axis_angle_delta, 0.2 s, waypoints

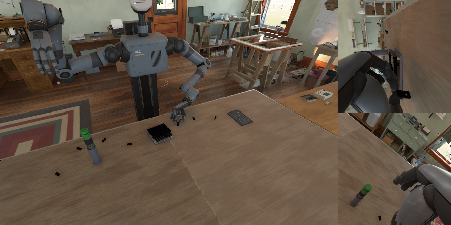R 375 -475 467, 0 0 -100, 100 0 0, 96, tips 17 -13 122, 29 106 123, 6 107 125, -18 107 121. L 449 66 31, 73 -31 -61, 27 95 -15, 0, tips 17 -33 108, 25 -55 109, 6 -45 63, -14 -43 56. Base. Camera 1181 -288 722, -74 30 -60, 38 92 -2

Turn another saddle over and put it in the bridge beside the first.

right position: 0.0 0.0 0.0; thumb: 0.0 0.0 0.0; index: 0.0 0.0 0.0; middle: 0.0 0.0 0.0; ring: 0.0 0.0 0.0
left position: 0.0 0.0 -0.2; gripper: 0.0; thumb: 0.1 -0.5 -0.2; index: 0.0 0.4 -0.2; middle: 0.0 0.0 0.0; ring: 0.0 0.0 0.0
base: 0.0 0.0 0.0
